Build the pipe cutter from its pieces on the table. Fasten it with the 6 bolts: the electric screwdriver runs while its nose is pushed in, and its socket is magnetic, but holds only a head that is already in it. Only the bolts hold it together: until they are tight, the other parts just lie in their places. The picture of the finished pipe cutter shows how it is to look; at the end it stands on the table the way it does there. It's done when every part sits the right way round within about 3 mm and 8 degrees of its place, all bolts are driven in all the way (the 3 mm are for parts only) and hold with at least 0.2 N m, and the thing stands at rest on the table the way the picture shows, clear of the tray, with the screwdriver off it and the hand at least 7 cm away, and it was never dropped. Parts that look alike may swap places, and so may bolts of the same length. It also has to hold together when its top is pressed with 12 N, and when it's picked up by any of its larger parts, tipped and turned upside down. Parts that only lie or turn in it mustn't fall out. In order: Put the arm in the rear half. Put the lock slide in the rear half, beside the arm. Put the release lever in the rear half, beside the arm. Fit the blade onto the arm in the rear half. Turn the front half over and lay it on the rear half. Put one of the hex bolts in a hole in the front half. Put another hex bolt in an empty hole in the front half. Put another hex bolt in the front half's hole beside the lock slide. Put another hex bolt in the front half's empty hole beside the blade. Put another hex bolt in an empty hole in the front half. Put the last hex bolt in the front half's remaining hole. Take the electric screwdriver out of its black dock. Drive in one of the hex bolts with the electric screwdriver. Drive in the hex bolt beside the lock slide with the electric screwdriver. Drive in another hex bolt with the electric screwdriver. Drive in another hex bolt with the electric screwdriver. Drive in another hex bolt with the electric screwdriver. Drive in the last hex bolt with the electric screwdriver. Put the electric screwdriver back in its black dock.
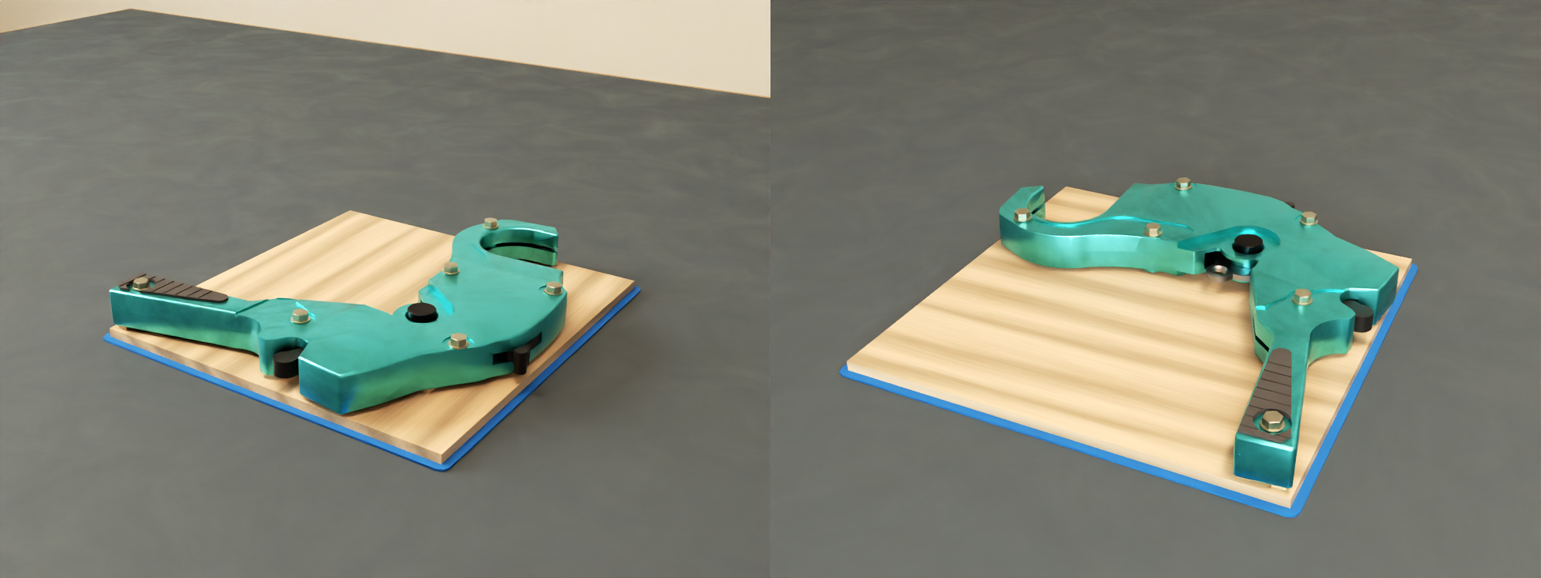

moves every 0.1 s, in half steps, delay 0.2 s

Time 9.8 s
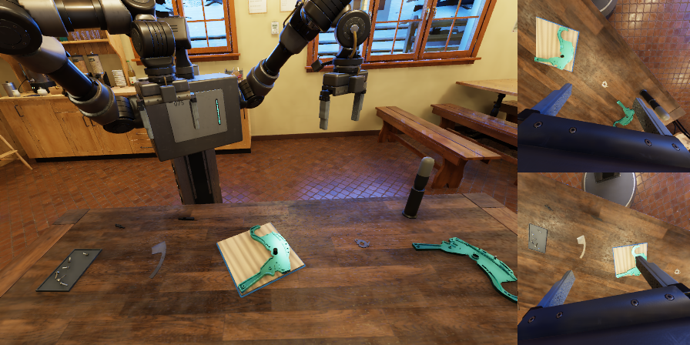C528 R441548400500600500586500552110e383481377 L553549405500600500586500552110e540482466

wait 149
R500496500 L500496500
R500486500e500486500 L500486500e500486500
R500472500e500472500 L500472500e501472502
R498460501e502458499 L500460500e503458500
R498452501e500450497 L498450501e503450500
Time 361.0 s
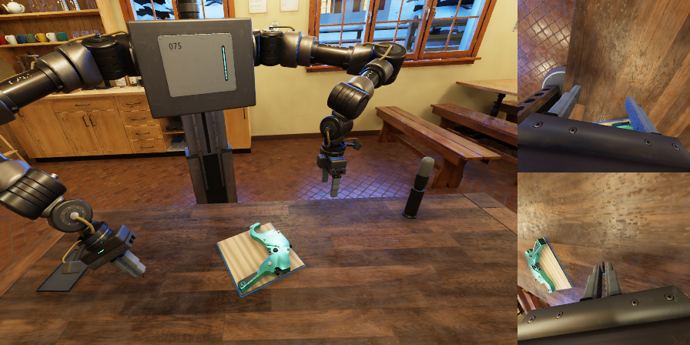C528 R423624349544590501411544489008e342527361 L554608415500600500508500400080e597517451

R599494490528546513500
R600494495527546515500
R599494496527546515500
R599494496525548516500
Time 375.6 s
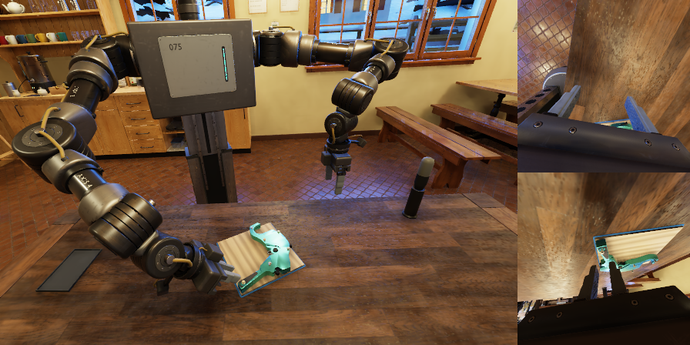C528 R480620343552577536443500582020e399538354 L560603415500600500508500400080e600510456

L581440502e515452552
L582436497
L583442498e505452539
R498502501e494506499 L584450500
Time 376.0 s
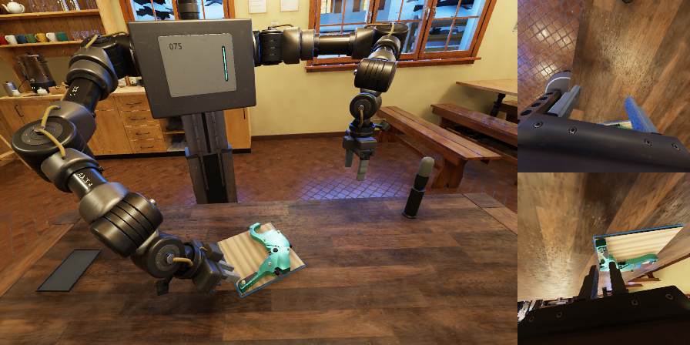C528 R480620343552577536443500582020e400538354 L577590415500600500508500400080e603498467

L586456499499500498503
L589464496
L594476497500500500497e501488507
L597484497
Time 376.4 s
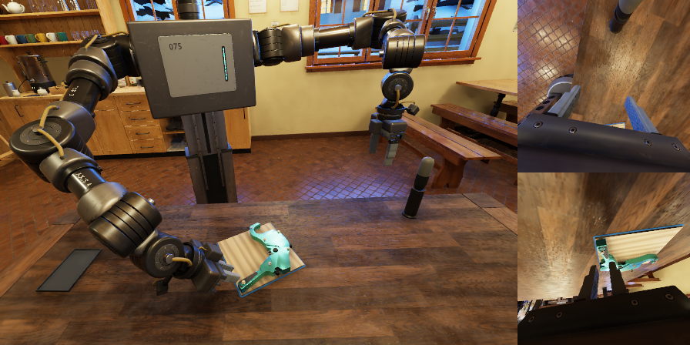C528 R479620343552577536443500582020e399539354 L595580415500600499508499400080e603492473

L597492497500500497495
L596498498500500497500
L587498497
L567500498
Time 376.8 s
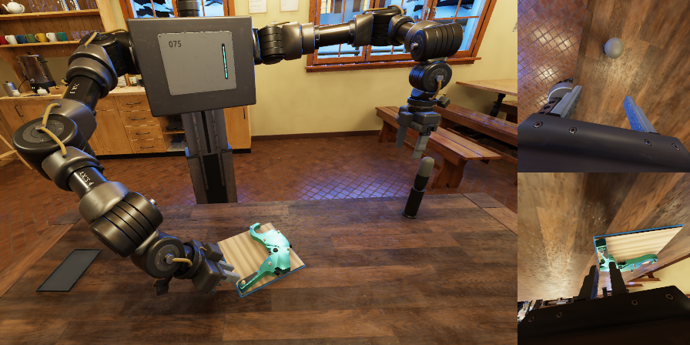C528 R479620343552577536443500582020e400538354 L616577415500600500508500400076e603491471

L547500498
L522500498
hold
L500500500
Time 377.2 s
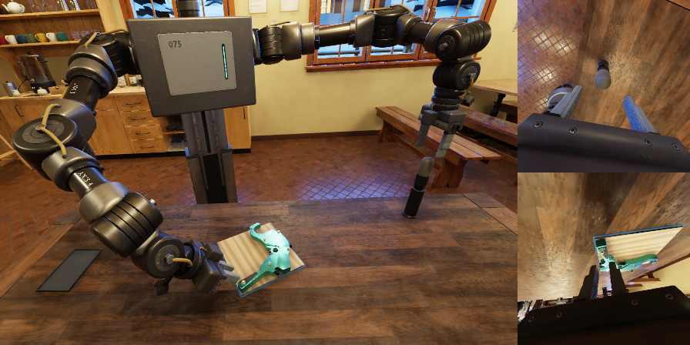C528 R480620343552577536443500582020e400538354 L629577415500600499508500400076e603491467

hold
hold
hold
hold
hold
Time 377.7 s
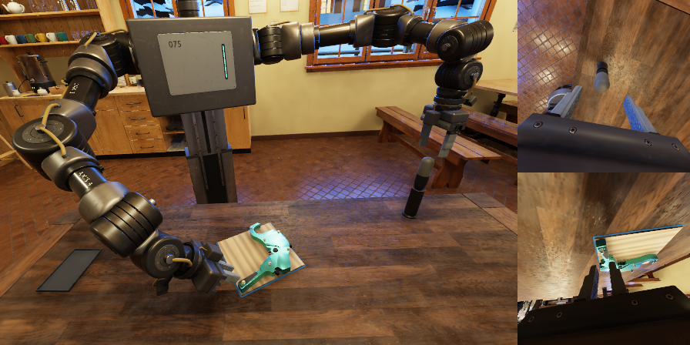C528 R479620343552577536443500582020e400538354 L629577415500600500508500400076e603491467

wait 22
L500498500500500500489
L500508503
L502524506500500500480
L503538508
L504546505500500500497
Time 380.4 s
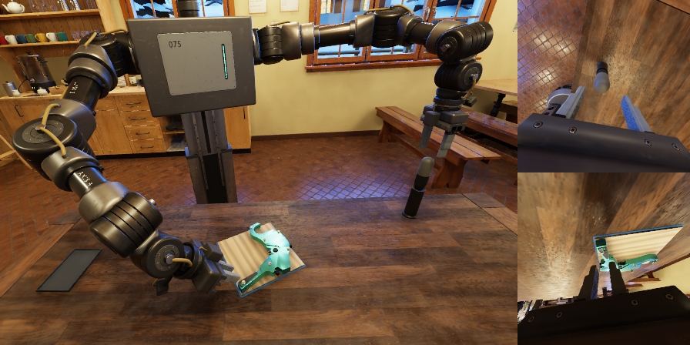C528 R479620343552577536443500582020e400538354 L630579415500600500508500400056e603492467

L502550503
L500550500500500500496
L500550500
L500550500500500500497
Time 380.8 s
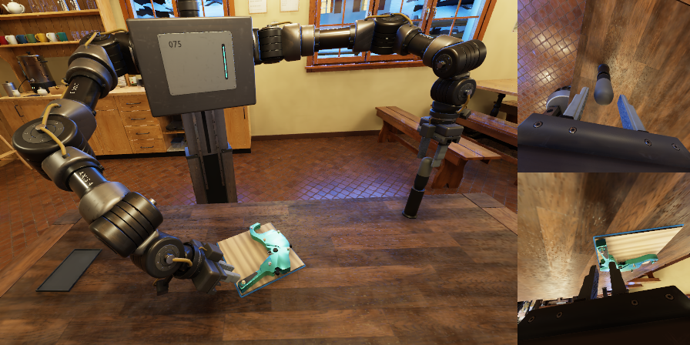C528 R480620343552577536443500582020e400538354 L630590416500600500508500400049e603497466

L500544500
L500538500
L500526500
hold
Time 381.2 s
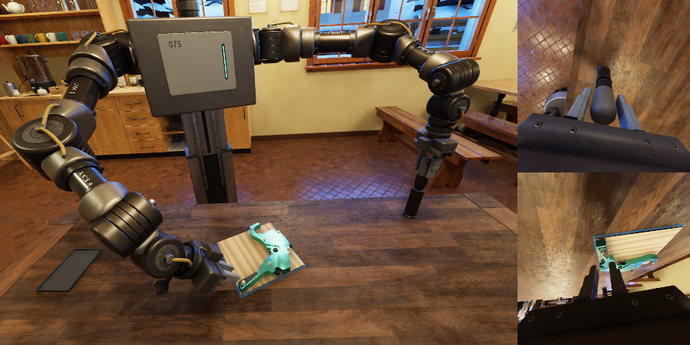C528 R479620343552577536443500582020e400538354 L630599416500600500508500400046e602503463

L500500500
L500498500499500498460
L500500500499500498460
L500500500500500500460
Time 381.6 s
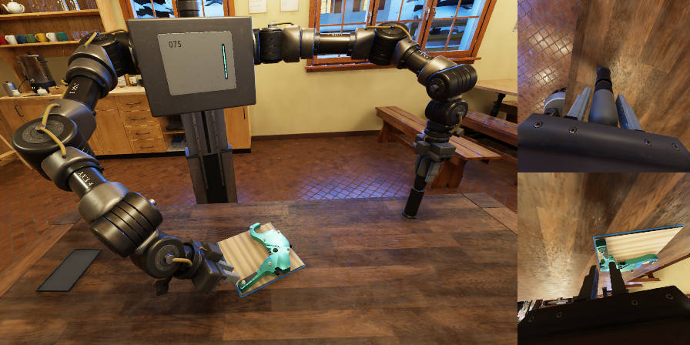C528 R479620343552577536443500582020e400538354 L630601416500600500508500400040e602503463

L500500500
hold
hold
hold
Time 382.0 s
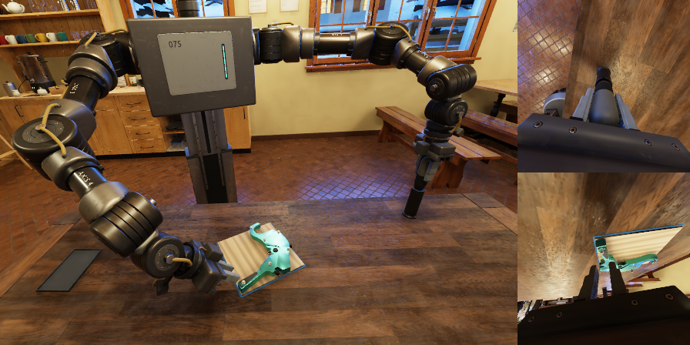C528 R479620343552577536443500582020e400538354 L630601416500600500508500400036e602503463

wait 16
R497500500500500500505 L500498500
R479496506498500504500 L500478500
R456490515495500509513 L499452498
R429486523488500514500 L499428498
R409486526486500518509 L496418501
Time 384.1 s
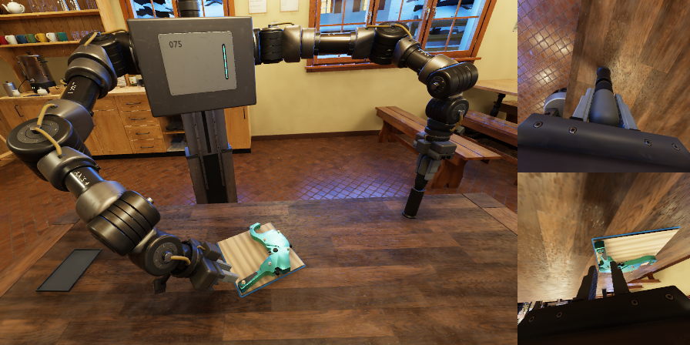C528 R475619344550580534443500582033e394538354 L631597416500600500508500400036e603501465

R401484527486500521500 L496414501e501458514
R404482527487500523509 L497418502
R403484528486500524500 L496424501
R397488528486498524508 L489432496e498464507
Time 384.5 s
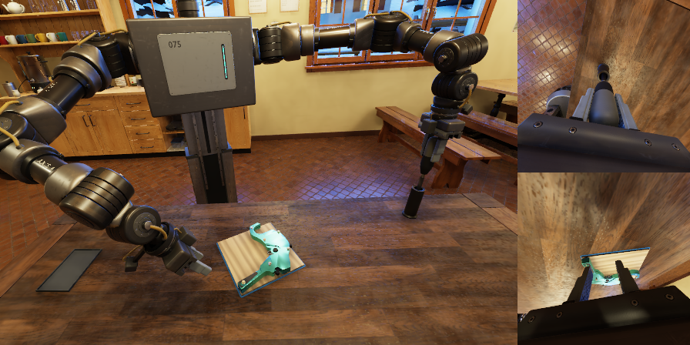C528 R455616350537589525443501582051e375534352 L630579416501600500508500400036e603493468

R393488529486498524500 L458450485e495464504
R393488529487500523509e439470507 L423472474e496470498
R393486529487500523500 L404490466500500500500
R397480528486500524508 L398498461
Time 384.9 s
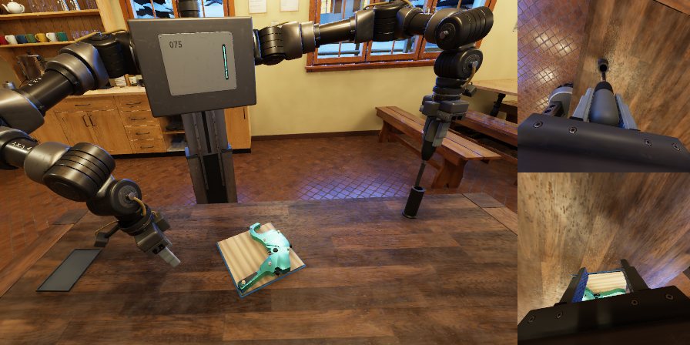C528 R433613355521597514443500582068e361529354 L622569414501600500508500400036e602486469

R401482527486500524500e461456503 L399508462e493496472
R408482522487500523504e473440495 L402510463
R424486517491500517500e482450496 L402512466
R446490512494498512500 L397512464e483486450
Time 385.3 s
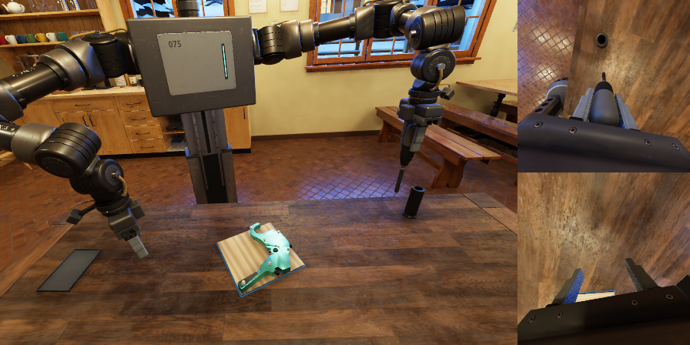C528 R412609360506600503443501582080e352519354 L601570405501600500508499400036e601485464

R471494508496500508500e497482500 L397512464
R490498503 L395512463
L396514462
L397514464
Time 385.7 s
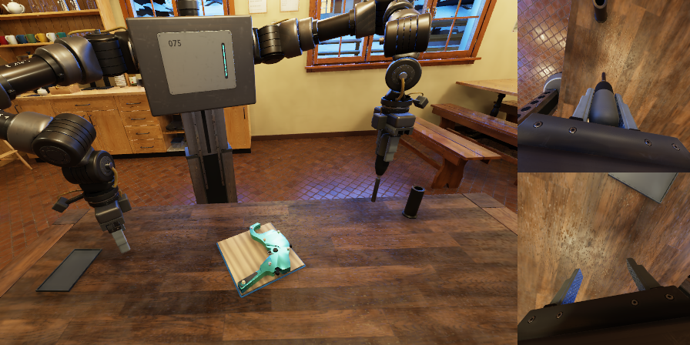C528 R404608362500600499443500582080e350514354 L579573397500600499508499400036e597482451

L399510462e460500427
L399512462
L399510460
L398510461
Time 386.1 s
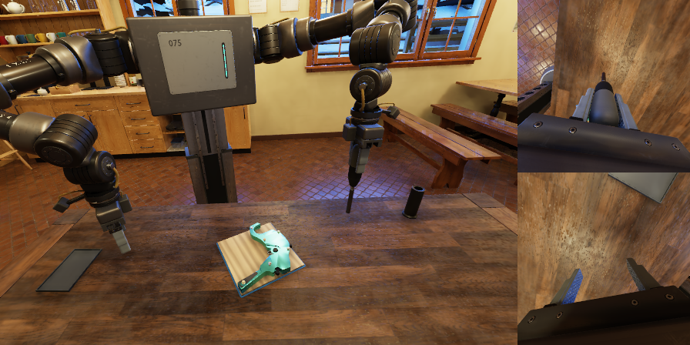C528 R405608362499600500443500582080e350515354 L558577389500600500508500400036e589484435

L400512464e441504425
L402512466
L401514468
L402514470
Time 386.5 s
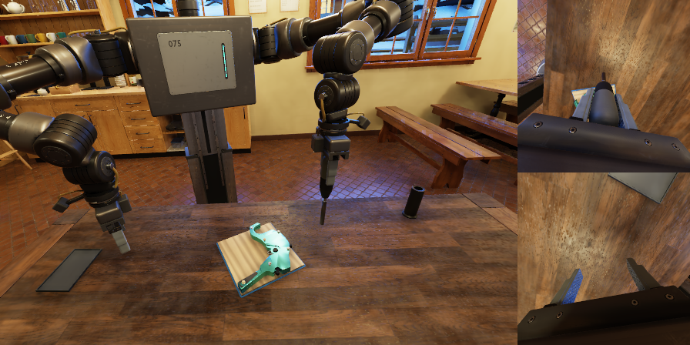C528 R405608362500600500443500582080e350515354 L539579381500600500508500400036e580485422

L408516471e429514442
L421520471
L450528481
L479534493
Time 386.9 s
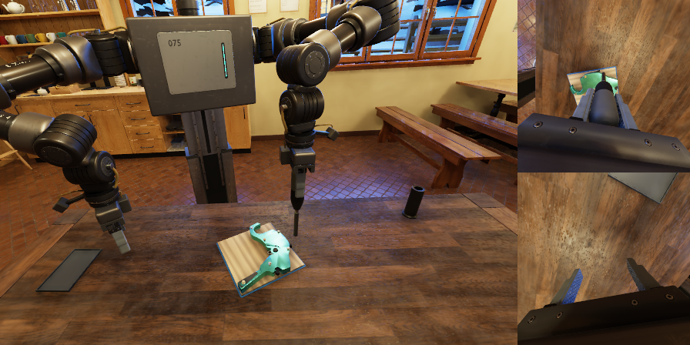C528 R405608362500600500443500582080e350515354 L517584374500600500508500400036e562489406

L498524501
hold
L501498502
hold
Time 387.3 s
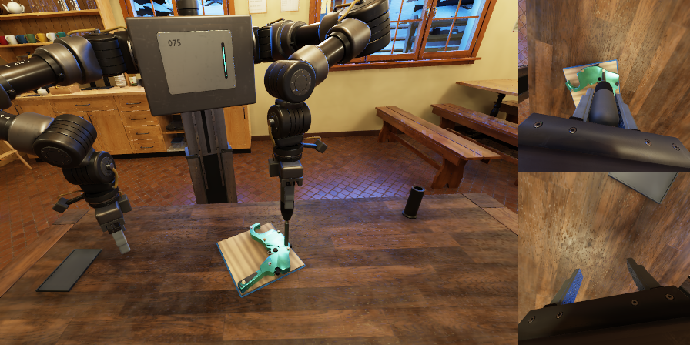C528 R405608362499600500443500582080e350515354 L515589373500600500508500400036e560493404

hold
hold
hold
hold
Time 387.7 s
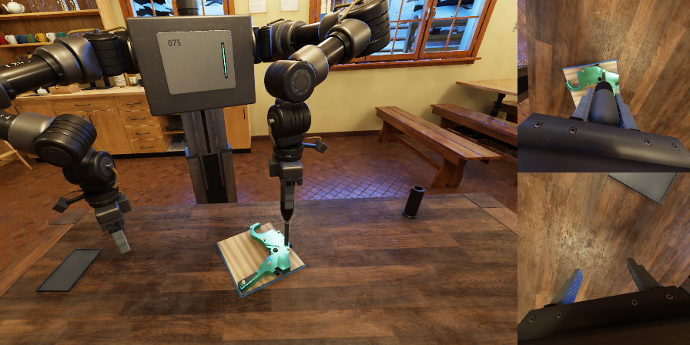C528 R405608362500600500443500582080e350515354 L514589372500600500508500400036e560493404

hold
R498500501
hold
hold
hold
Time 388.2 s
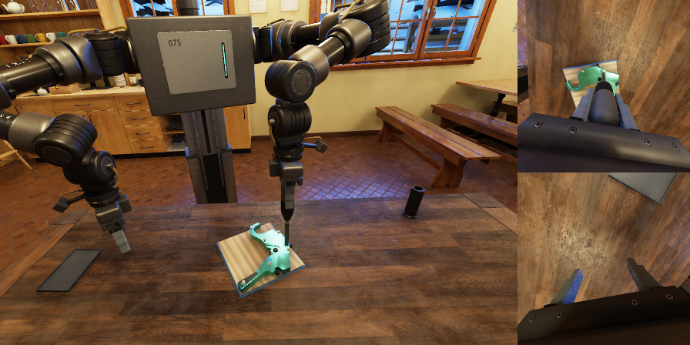C528 R405608362500600500443500582080e350515354 L514589373500600500508500400036e560493404

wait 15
L501500502
L508504504
L511508504
L507508502
L503508500
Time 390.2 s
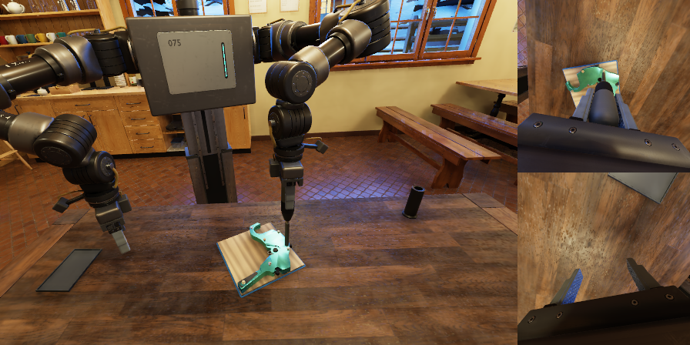C528 R405608362500600500443500582080e350515354 L515590373500600500508500400036e561494404

L500508500
L500508500
L498508501
L498508501
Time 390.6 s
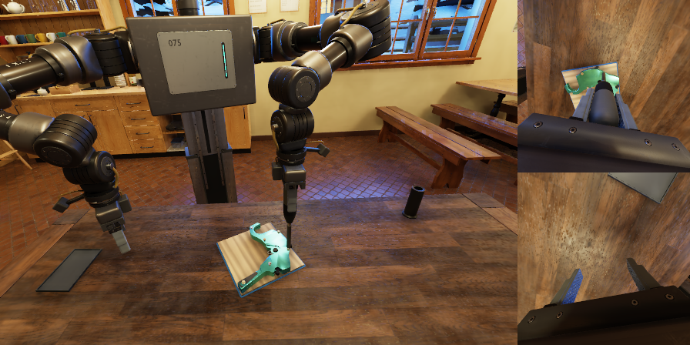C528 R405608362500600500443500582080e350515354 L516593373500600500508500400036e561496404

L500510500
hold
hold
L500508500
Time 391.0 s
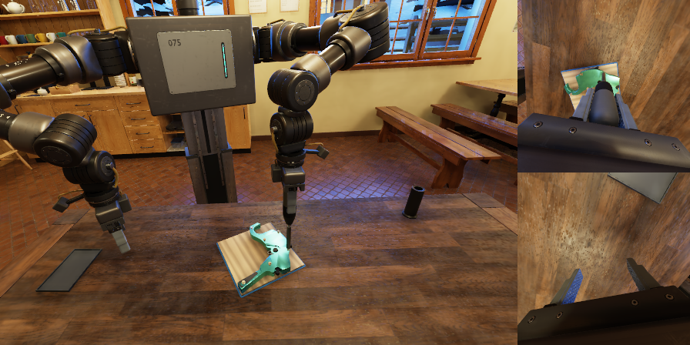C528 R404608362500600500443500582080e350515354 L516594373500600500508500400036e560496404

hold
hold
L500506500
L500506500
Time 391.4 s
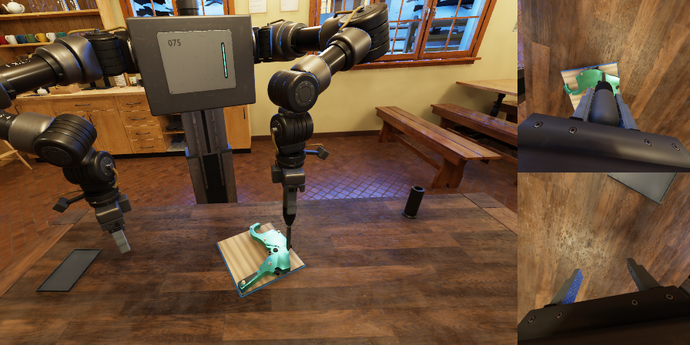C528 R404608362500600500443500582080e350515354 L516594373500600500508500400036e560497404

L500508500
hold
hold
L500506500
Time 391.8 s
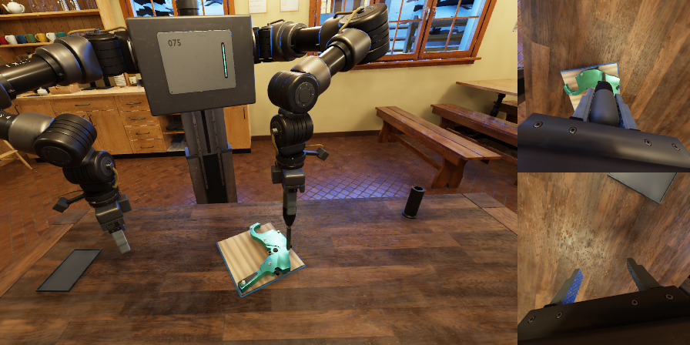C528 R404608362500600500443500582080e350515354 L516595373500600500508500400036e560497404

L500508500
hold
hold
hold
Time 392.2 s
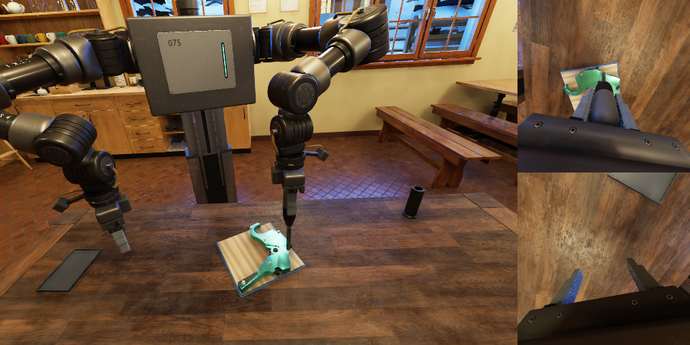C528 R404608362500600500443500582080e350515354 L516595373500600500508500400036e560497404

hold
hold
L500506500e522592518
L500508500
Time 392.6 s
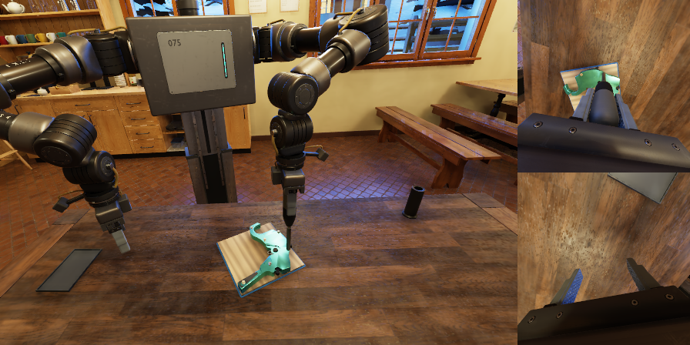C528 R404608362500600500443500582080e350515354 L516595373500600500508500400036e560497404

hold
hold
hold
hold
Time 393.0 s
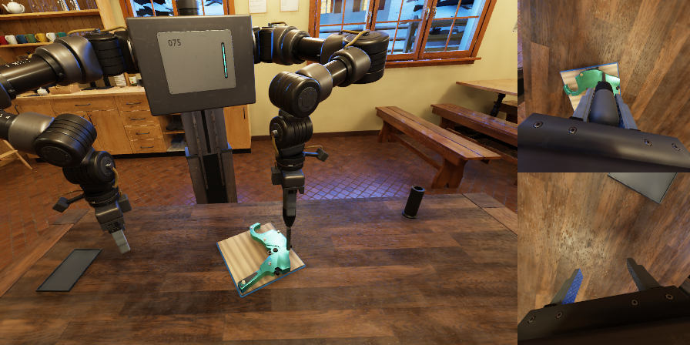C528 R405608362500600500443500582080e350515354 L516595373500600500508500400036e563509406

L500508500
hold
L503508500
L501508502
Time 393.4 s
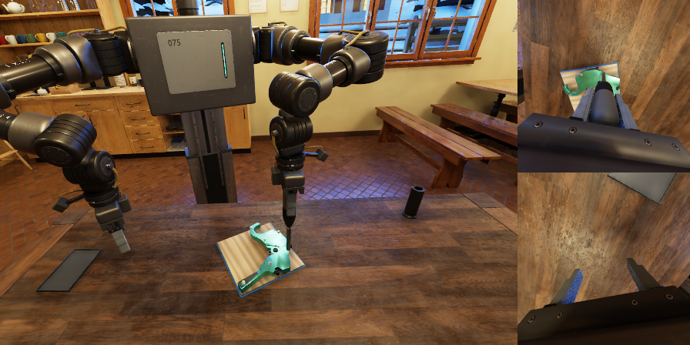C528 R404608362500600500443500582080e350515354 L516595373500600500508500400036e563509406

L500508500
L500510500
hold
hold
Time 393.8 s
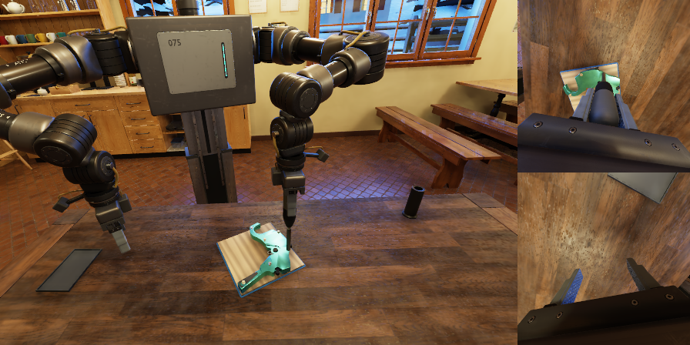C528 R404608362500600500443500582080e350515354 L516596373500600500508500400036e563509406

hold
hold
L500508500
L500510500
